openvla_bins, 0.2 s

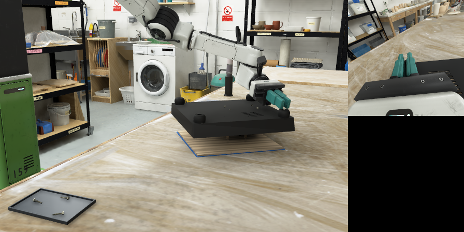R 322 -38 1059, 29 46 -84, -95 8 -29, 10. Base. Camera 375, 0 -97 -26

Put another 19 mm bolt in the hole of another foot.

126 120 126 129 129 128 27 128 128 128
